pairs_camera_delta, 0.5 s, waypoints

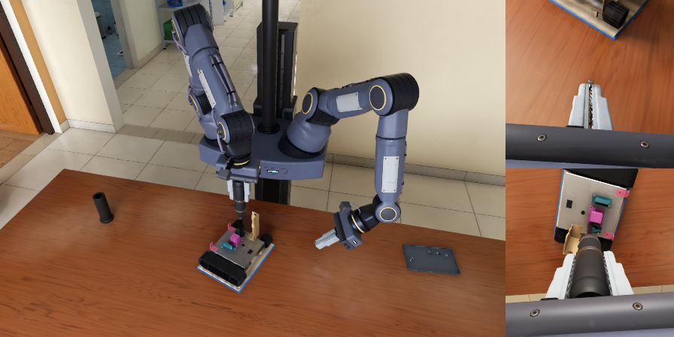R -36 75 1010, 2 78 62, -97 -14 20, 32. L 203 225 1091, -74 53 41, -1 -62 78, 2. Base. Camera 915, -1 -78 -62

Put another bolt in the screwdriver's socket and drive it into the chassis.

R: position x=-1 y=-21 z=-17 rotation rx=+0.1 ry=+0.3 rz=+0.2 grip=-32 | L: position x=+0 y=+0 z=+0 rotation rx=+0.0 ry=+0.1 rz=+0.1 grip=-1 | base forward=+0 left=+0 turn_left=+0.0
